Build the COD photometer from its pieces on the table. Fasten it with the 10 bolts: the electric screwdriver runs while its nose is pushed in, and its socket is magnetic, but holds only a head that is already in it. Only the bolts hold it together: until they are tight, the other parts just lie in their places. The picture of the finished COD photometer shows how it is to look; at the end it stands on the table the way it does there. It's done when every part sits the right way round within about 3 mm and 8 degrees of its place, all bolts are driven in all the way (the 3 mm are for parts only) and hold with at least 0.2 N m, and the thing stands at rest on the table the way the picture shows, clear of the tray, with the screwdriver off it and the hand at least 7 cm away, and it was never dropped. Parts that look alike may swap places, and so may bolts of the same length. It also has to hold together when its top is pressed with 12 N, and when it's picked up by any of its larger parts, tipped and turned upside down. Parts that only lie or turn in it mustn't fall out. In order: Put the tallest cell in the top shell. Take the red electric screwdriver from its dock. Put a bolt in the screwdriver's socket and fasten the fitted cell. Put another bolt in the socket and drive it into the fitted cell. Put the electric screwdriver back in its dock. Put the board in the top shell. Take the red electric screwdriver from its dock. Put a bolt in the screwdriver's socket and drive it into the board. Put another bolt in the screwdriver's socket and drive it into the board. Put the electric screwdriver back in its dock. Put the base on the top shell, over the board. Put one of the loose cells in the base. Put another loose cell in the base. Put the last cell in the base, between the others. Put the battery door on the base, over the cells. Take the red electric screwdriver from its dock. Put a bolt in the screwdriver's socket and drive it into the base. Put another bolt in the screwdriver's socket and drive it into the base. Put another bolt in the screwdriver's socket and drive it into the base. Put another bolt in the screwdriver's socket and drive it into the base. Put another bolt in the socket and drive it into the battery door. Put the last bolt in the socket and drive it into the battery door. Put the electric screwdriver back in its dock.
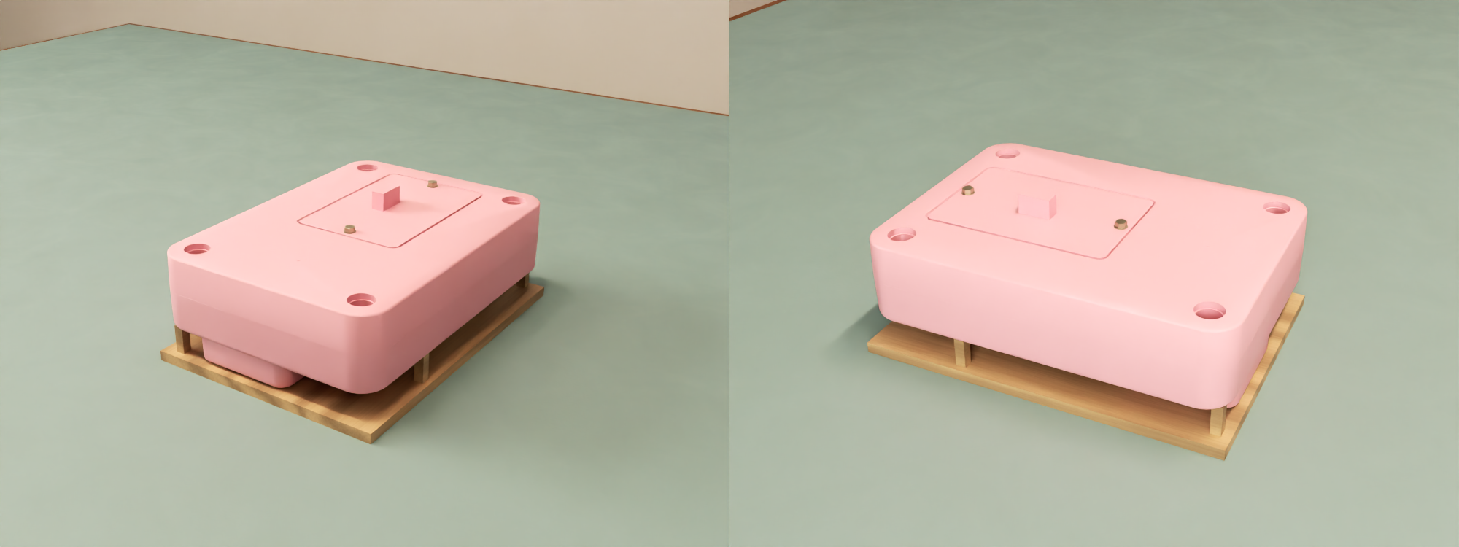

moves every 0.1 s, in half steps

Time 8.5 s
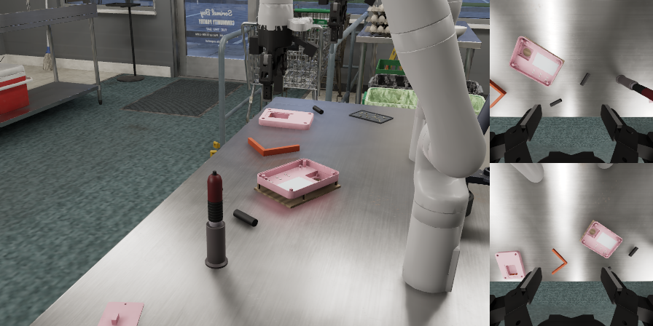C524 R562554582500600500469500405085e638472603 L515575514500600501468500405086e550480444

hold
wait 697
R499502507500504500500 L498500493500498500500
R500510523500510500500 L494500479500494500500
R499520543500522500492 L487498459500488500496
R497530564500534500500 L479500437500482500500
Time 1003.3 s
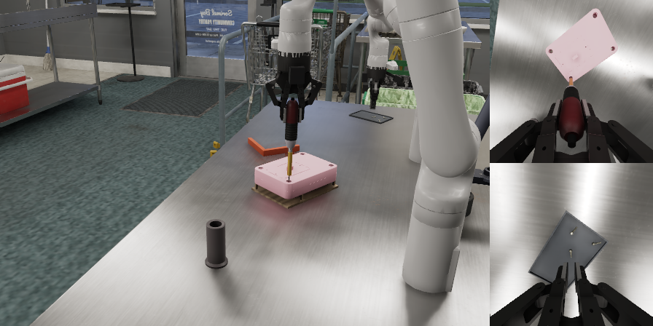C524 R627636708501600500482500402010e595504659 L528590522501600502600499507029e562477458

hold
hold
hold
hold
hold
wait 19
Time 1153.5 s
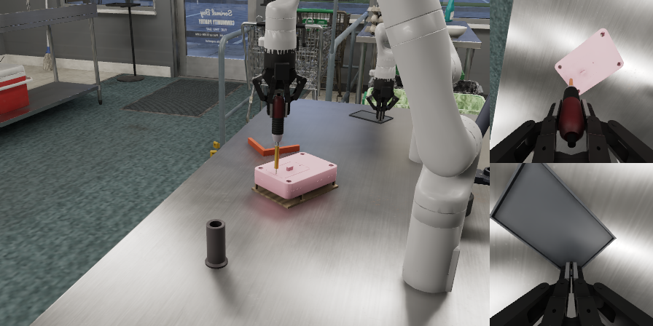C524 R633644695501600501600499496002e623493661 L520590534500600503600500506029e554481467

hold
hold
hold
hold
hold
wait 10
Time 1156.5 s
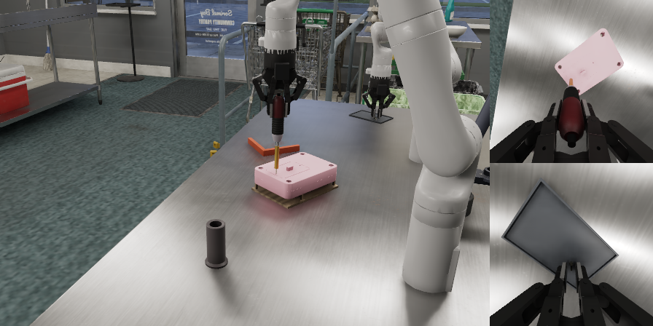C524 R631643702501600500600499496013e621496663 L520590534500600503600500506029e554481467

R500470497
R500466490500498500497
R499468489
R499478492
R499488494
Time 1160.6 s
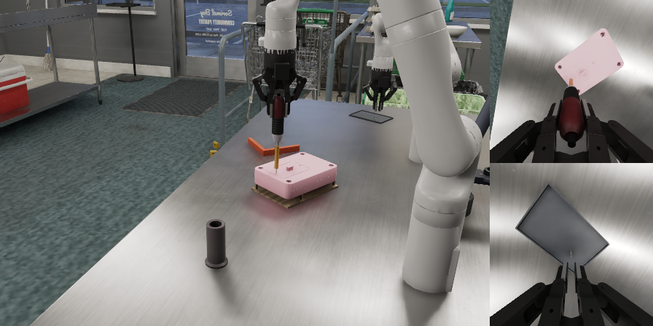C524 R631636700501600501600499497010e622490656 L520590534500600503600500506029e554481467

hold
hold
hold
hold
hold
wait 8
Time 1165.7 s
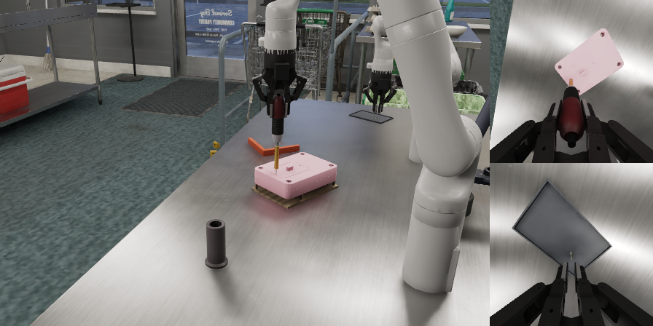C524 R631639701500600500600500498010e622492659 L520590534500600503600500506029e554481467

R500534497500494500500 L498504499
R498524499 L500504500
R501516498
R500510500 L500502500
R501508498
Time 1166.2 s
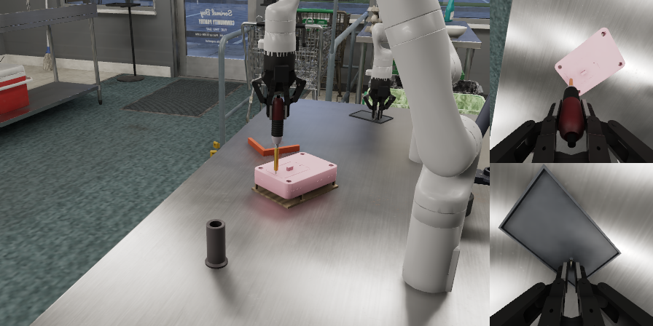C524 R631645700500600500600500501010e623495664 L520591534500600503600500506029e554481468

R500504500 L500502500
hold
hold
R500502500500500500495 L500500500
R500502500500500500495
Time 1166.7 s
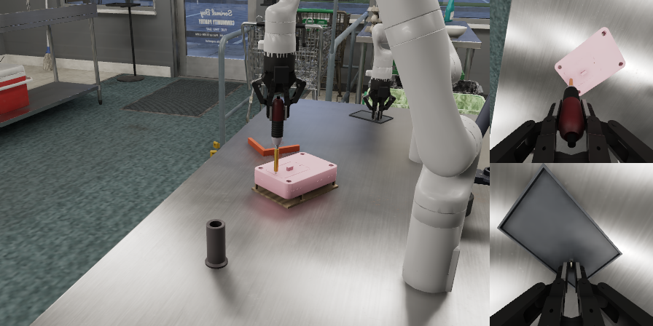C524 R631645700500600500600500501010e623495664 L520592534500600503600500506029e554481468

R500502500500500500495
hold
hold
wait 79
R498490499e492496491
R497474497500498500500
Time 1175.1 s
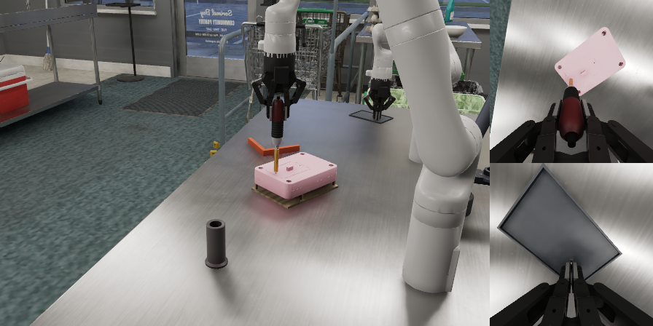C524 R631645700500600500600500501002e622495663 L520592534500600503600500506029e554481468

R482464491497490500500
R466468475494478501500
R441478458490462500500
R424484444489452501500
R414488438486446501500
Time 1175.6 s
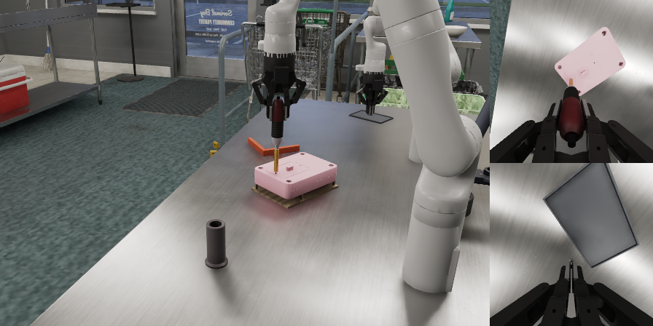C524 R620638692500600495597501526002e618491655 L520592534500600503600500506029e554481468

R413486435485446503500
R412486434486444504500
R413488432487444507500
R414488431485444509500
R416488429484446510500
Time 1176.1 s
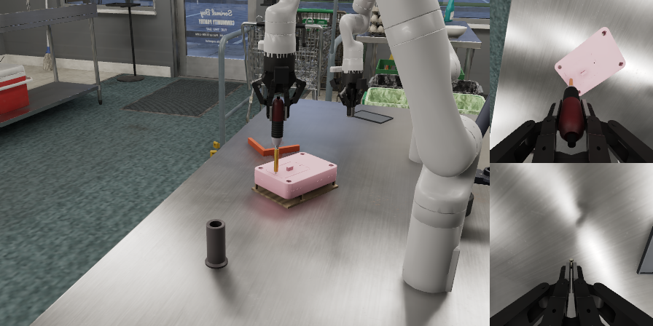C524 R597634675501598483572511569002e612489649 L520592534500600503600500506029e554481468

R417488428484446510500
R419488425483444512500
R424488423483444515500
R428488421485446516500
R430488418483448517500
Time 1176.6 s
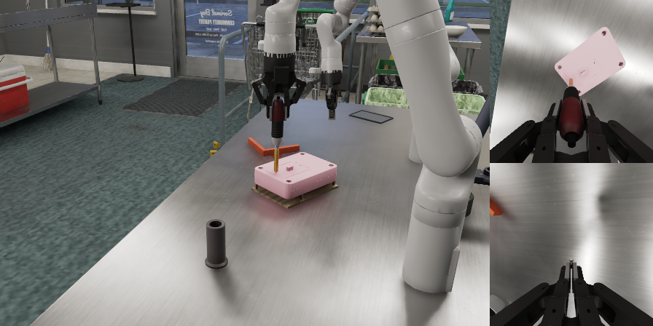C524 R578631657503596471533526591002e607490648 L520592534500600503600500506029e554481468

R431488416482446519500
R435488414482448519500
R436488410484448520500
R441488411482448522500
R445488409481448523500 L500502500
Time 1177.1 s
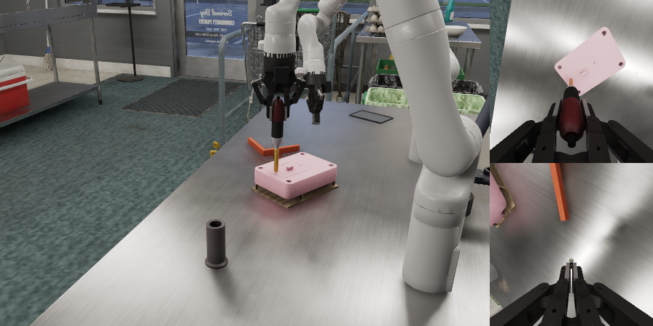C524 R559628632504591458476542588002e602493649 L520592534500600503600500506029e554481468

R449486407483450525500 L500504500
R451486404483452527500 L500504500
R454486404482452529500 L500504500
R457488401482452529500
R459486398482452529500 L500506500
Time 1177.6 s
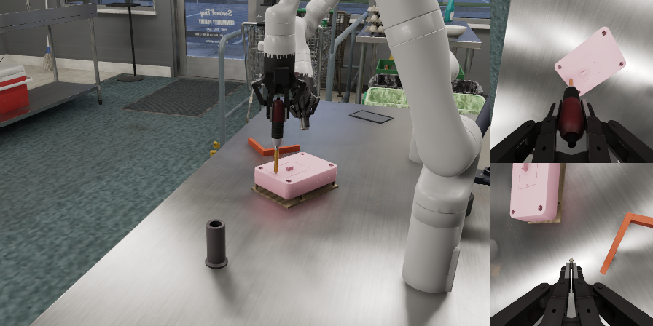C524 R546624606505585447431542560002e595498651 L520593534500600503600499506029e553481468

R462486397482454529500 L500508500
R464486399482456532500 L500510500
R465486397482456532500 L500512500
R468486397482456532500 L500512500
R468488397482458535500 L500512500
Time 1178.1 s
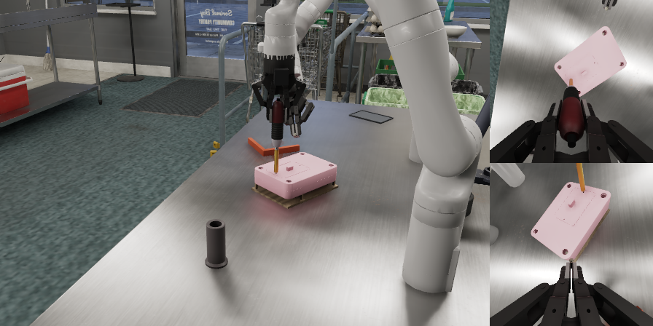C524 R536620579507577437405524519002e585507653 L520593534501600502600499506029e553482468

R472488398482460535500 L501512498
R474488399482462535500e457538496
R481502415486472527500 L501512498
R490524436492484517500 L500512500
R498542458
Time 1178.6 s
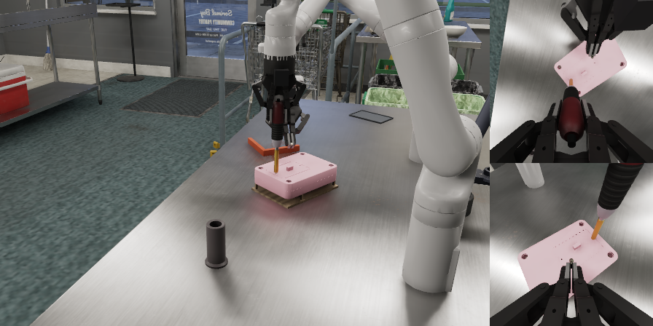C524 R531620555508571430401500489002e574516652 L520594534500600502600499506029e553482468

R502544468
R502536481
R502524491 L501512498
R501514498
R500512500
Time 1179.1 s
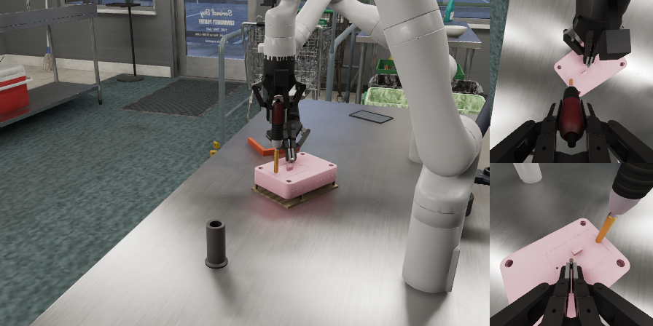C524 R531628550508571430401499488002e568522650 L520594534500600502600499506029e553482468

R499508502
R499506502500500500500
hold
hold
hold
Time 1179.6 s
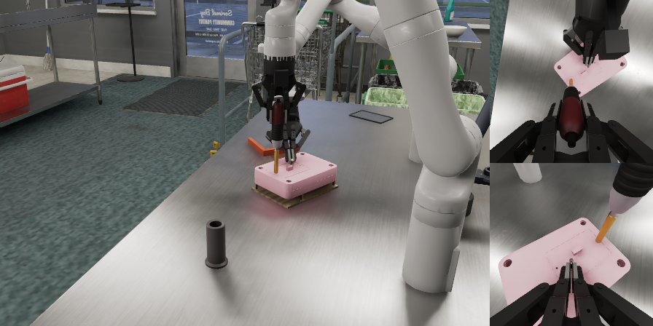C524 R531628550508570429401499488002e568523651 L520594534500600502600499506029e553482468

hold
hold
L501512498
hold
hold
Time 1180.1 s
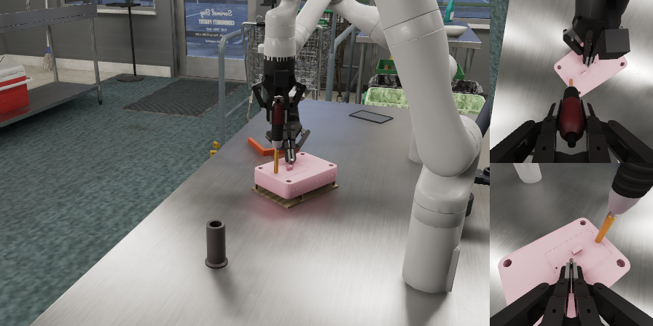C524 R531628550507570429401499488002e568523651 L520594534500600503600500506029e553482468

R502506501 L500512500
hold
hold
L501512498
hold
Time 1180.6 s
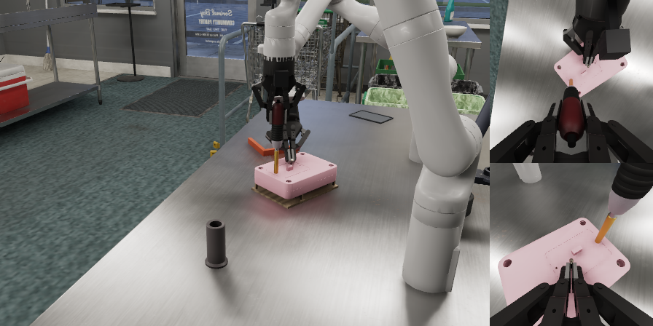C524 R531628550507570429401499488002e568523651 L520594534500600502600499506029e553482469

hold
hold
hold
hold
L501512498
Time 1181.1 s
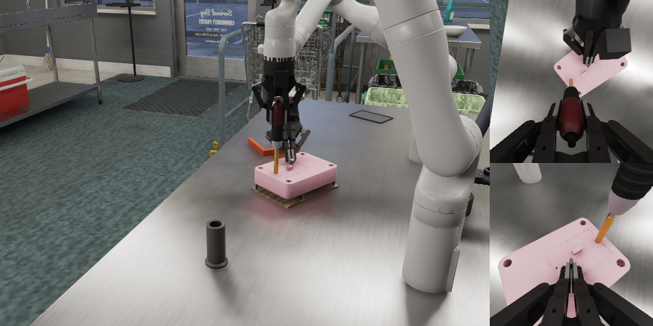C524 R531628550507570429401499489002e568523651 L520594534500600502600499506029e553482469

hold
hold
hold
L501512498
hold
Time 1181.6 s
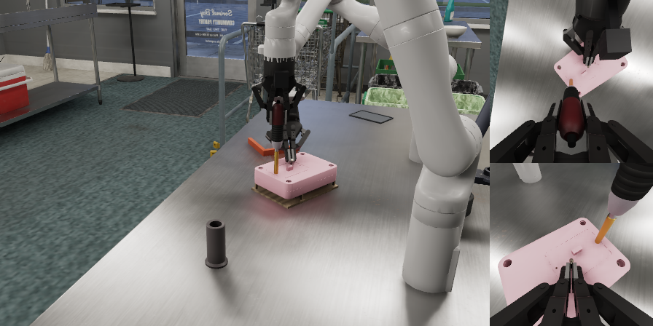C524 R531628550507570429401499489002e568523651 L520595534500600502600500506029e553482469

L500512500
hold
hold
L501512498
hold
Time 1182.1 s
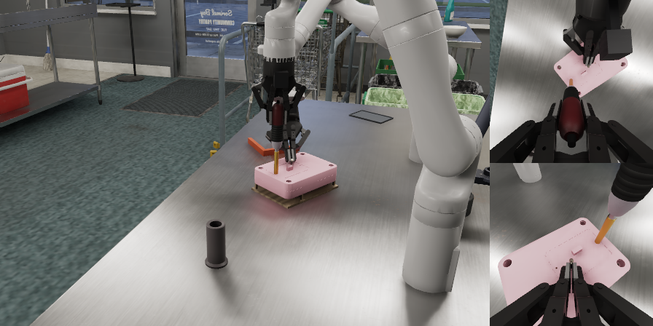C524 R531628550507570429401499488002e568522651 L520595534501600502600499506029e552482469

L501512498
hold
hold
hold
hold
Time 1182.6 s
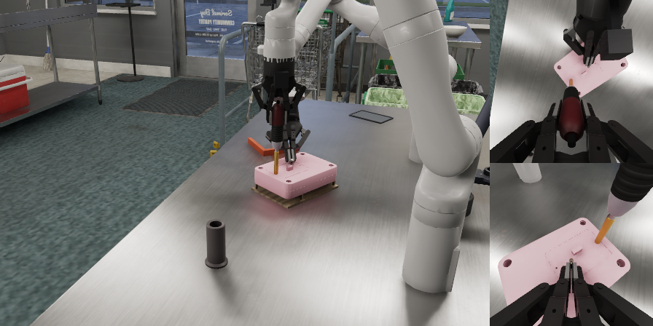C524 R531628550507570429401499488002e568523651 L520595534500600502600499506029e553482469

hold
hold
hold
hold
hold
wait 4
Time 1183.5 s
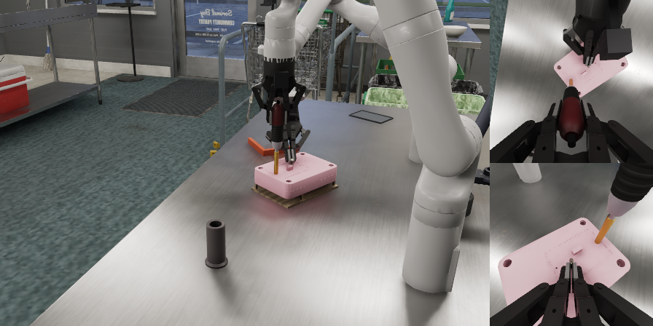C524 R531628550507570429401499488002e568523651 L520595534500600502600499506029e553482469

hold
hold
hold
hold
hold
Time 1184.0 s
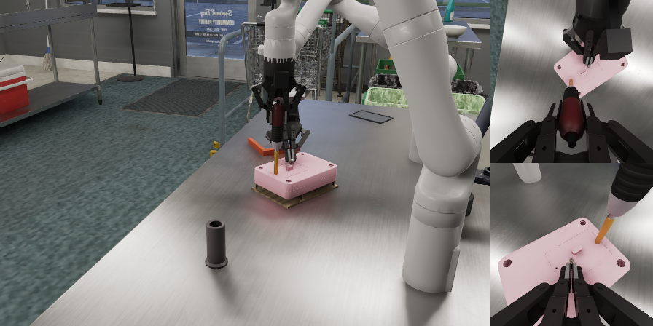C524 R531628550507570429401499489002e568523651 L520595534500600502600499506029e553482469

hold
hold
hold
hold
hold
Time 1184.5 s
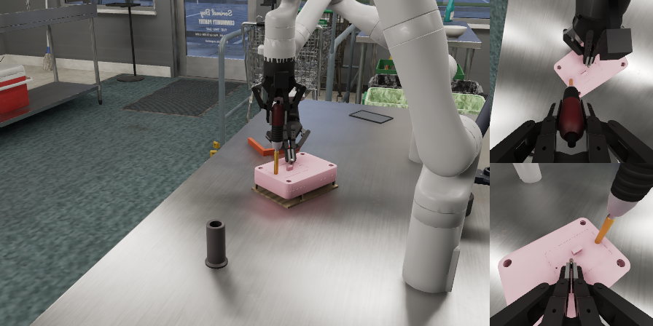C524 R531628550507570429401499489002e568523651 L520595534500600502600499506029e553482469

hold
hold
hold
hold
hold
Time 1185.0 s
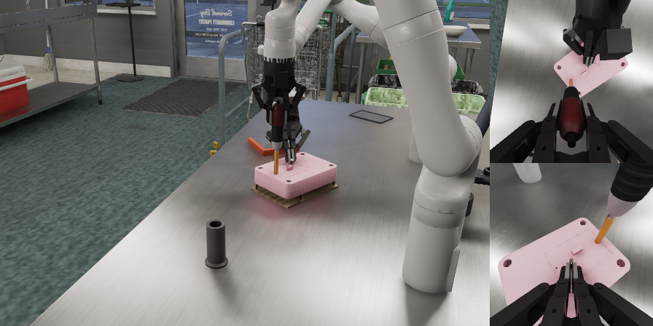C524 R531628550507570429401499489002e568523651 L520595534500600502600499506029e553482469

hold
hold
hold
hold
hold
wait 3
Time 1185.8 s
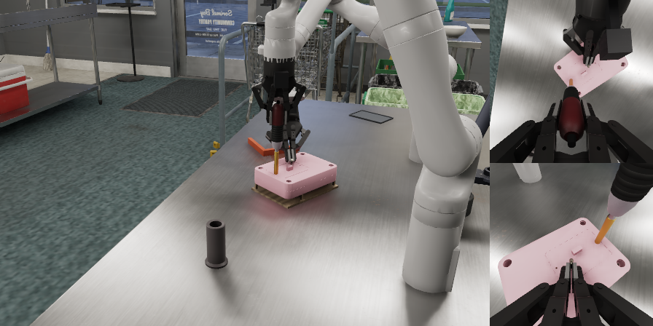C524 R531628550507570429401499489002e568523651 L520595534500600502600499506029e553482469

hold
hold
hold
hold
hold
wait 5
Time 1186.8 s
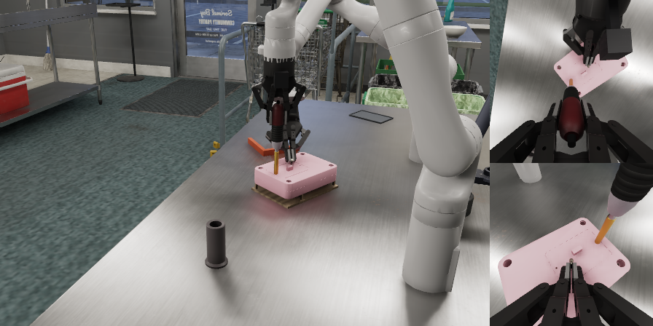C524 R531628550507570429401499489002e568523651 L520595534500600502600499506029e553482469

hold
hold
hold
hold
hold
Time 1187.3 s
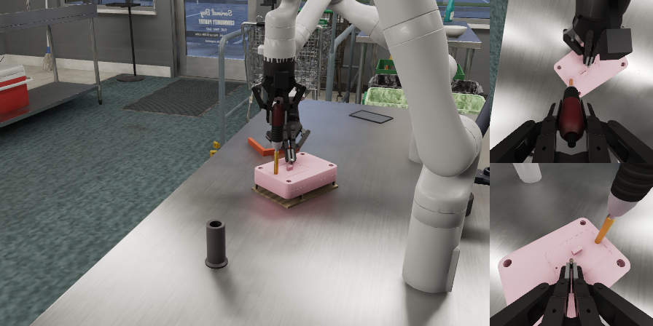C524 R531628550507570429401499489002e568523651 L520595534500600502600499506029e553482469

hold
hold
hold
hold
hold
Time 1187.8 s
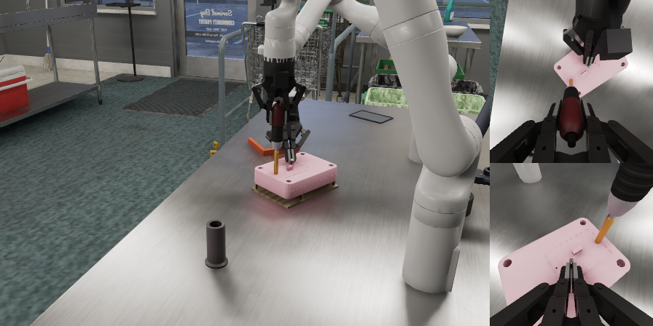C524 R531628550507570429401499489002e568523651 L520595534500600502600499506029e553482469

hold
hold
hold
hold
hold
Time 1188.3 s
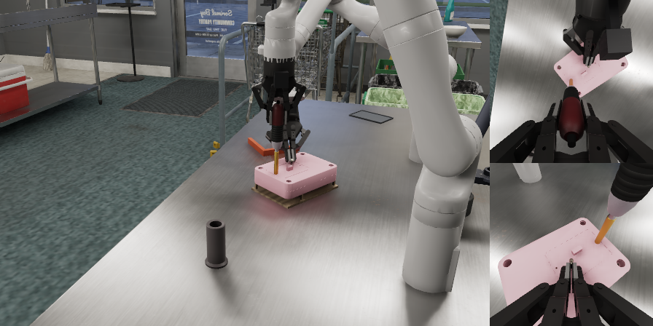C524 R531628550507570429401499489002e568523651 L520595534500600502600499506029e553482469

hold
hold
hold
hold
hold
L501506498
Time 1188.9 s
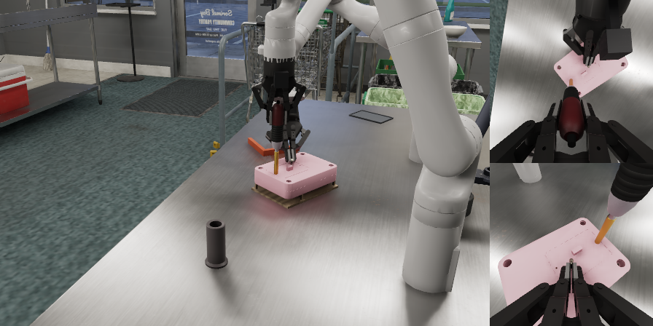C524 R531628550507570429401499489002e568523651 L520595534500600502600500506029e553482469

L501494498
L501482498
L501476498
L500462500
L499462502
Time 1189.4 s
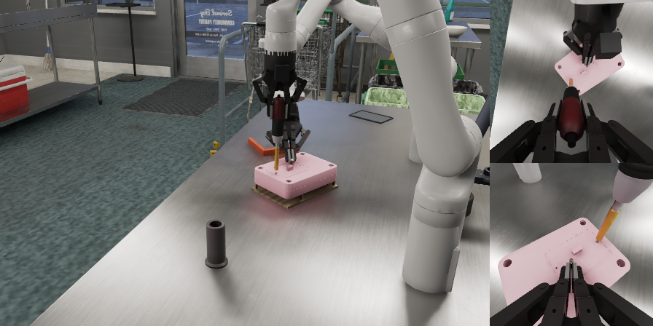C524 R531628550507570429401499489002e568523651 L520590534500600503600500506029e554481467

R501498506 L500470503
R500482513 L501478508504500498500
R497468529500504500500 L500484516505500497500
R494460546496512502500 L499484520508498496500
R495470570494522501500 L500488528511500496500
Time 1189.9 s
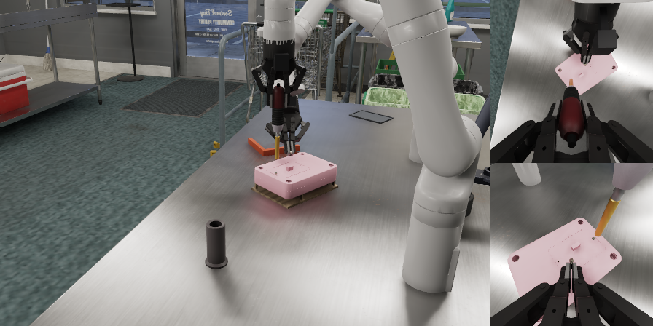C524 R531623556504570428400498492002e574519654 L520584537502600506600498506029e555480466

R492480589492530501500 L500494538517500495500
R492498599489534501500 L500494551521500494500
R492514602489534501500 L500494554522500492500
R494526593489530501500 L498494557525500492500
R493534582489526501500 L498496563526500493500
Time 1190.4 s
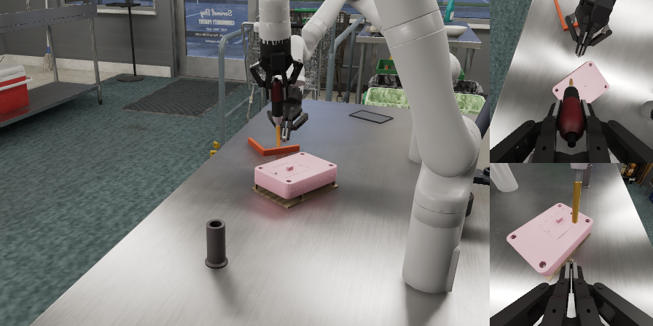C524 R528623581483564425402498521002e593523676 L520583549508597524599491505029e551482465

R497534562490520500500e540548555 L498496566528500491500
R497526542494514501500 L500496570529500490500
R497514523497508500500 L501506560523498493500
L506526541
R499502502 L507536523504500498500
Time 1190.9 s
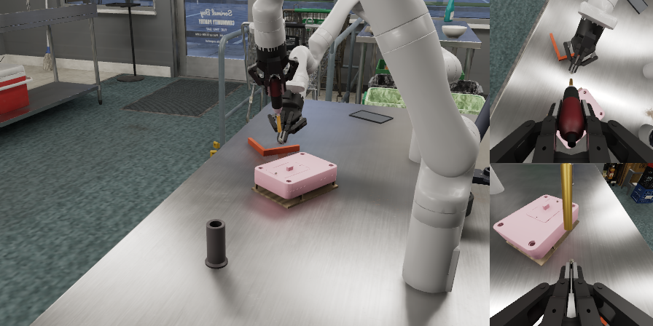C524 R528629591474559424405499532002e600531685 L521585565513590542599484503029e544485466

L506534515
L505520509
L505510504
hold
hold
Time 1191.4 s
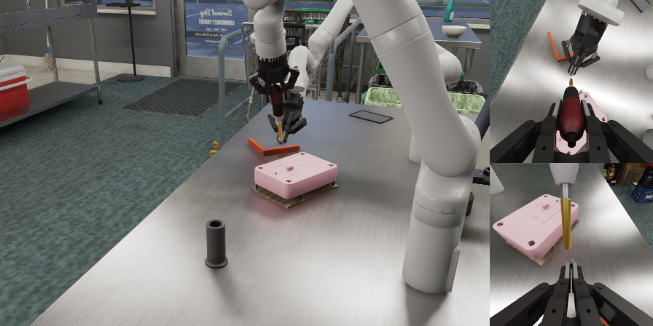C524 R528629591474560424405499532002e599531685 L522590567514590542599483503029e542487468

hold
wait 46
R501500496499498504500
R503498487496494515500
R504496483495492522500
R501494486500490523500
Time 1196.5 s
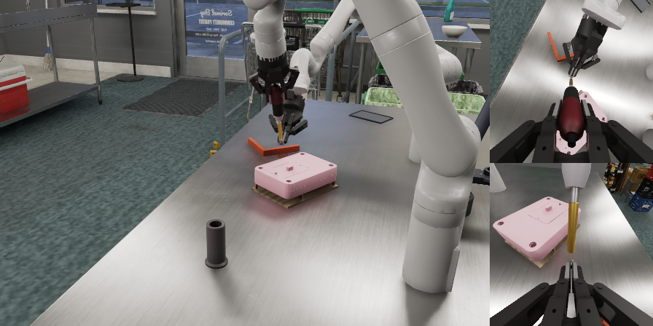C524 R528629589472556422405491528002e601536688 L522590567514590542599483503029e542487468

R499492489504490521500 L500498500
R497492495506492518500
R497492497504494514500
R497492497502496507500
R498496499500498503500
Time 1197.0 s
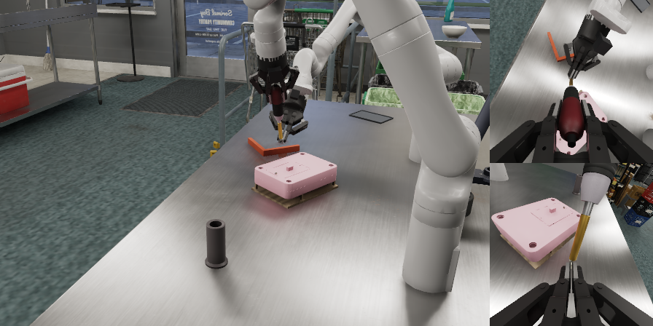C524 R527627587469554422405477521002e603538690 L522590567514590542599483503029e542487468

R497496497
R496498499 L500500500501510506500e488504493
R496496499500500497500 L500500500506538518500e461516479
R497498500500502497500 L500502500510560526500e437530467
R498498499500502497500 L498502499511570527500e422542463
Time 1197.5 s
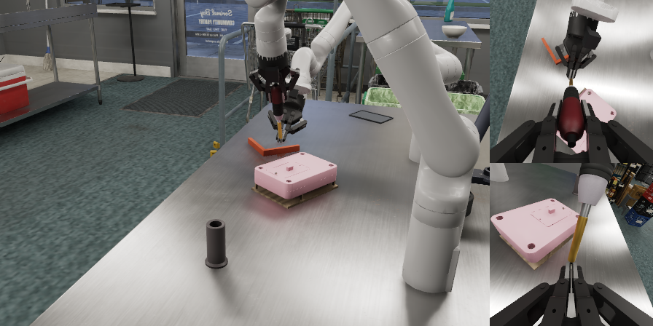C524 R527626587470555422405478521002e602538689 L522590567513590542598496479029e536489464

R500500500498502496500 L497502500511570527500e418550467
R500498500497502497500 L499500502506534512500
R500500500497502497500 L500502500499480489500e515492507
R500500500497504495500 L502502501491442472500e558464527
R501498498498504493500 L504498501488428470500e578456540
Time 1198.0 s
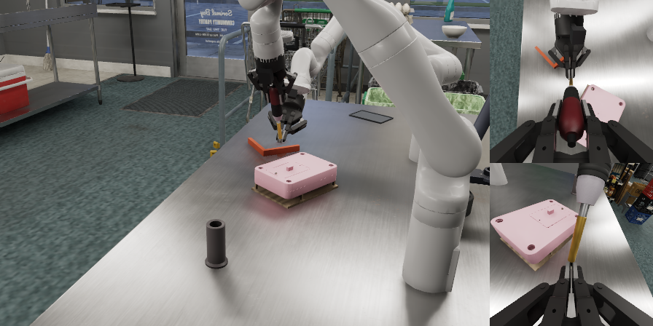C524 R527627587470554422405482524002e602538689 L521591567515589543595498470029e531492462

R501498498498504493500 L506498502487426469500e580460544
R501498498498504490500 L503498500487424469500e576468543
R501498498496504489500 L503500500488424467500e570476544
R501496498496506489500 L503498500488426470500e570480544
R501500498496506489500 L502500501488428470500e563486546
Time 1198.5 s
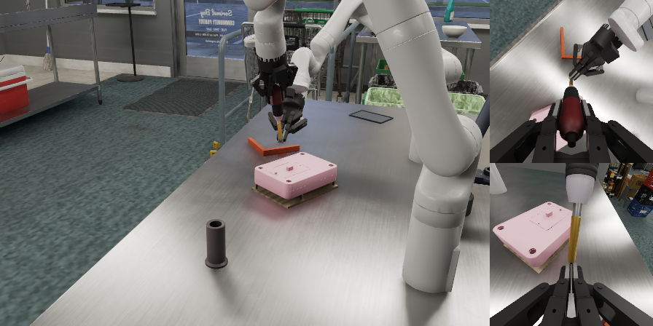C524 R527626587471555421405491529002e601536688 L521590567513589543588469537029e549484473

R501498498498504490500 L502498501487432472500e560492546
R501498498496504492500 L502500501490442477500e550496540
R501498498497502495500 L502498501496474489500
R503500500498502496500 L500500500500504503500
L499500502504522511500
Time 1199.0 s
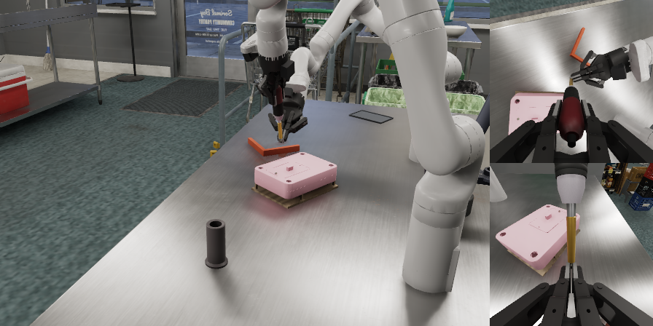C524 R528626586472555421405498532002e600535687 L522590567512590542564461566029e559483480

L500500500504524511500
L498500499502516507500
hold
hold
hold
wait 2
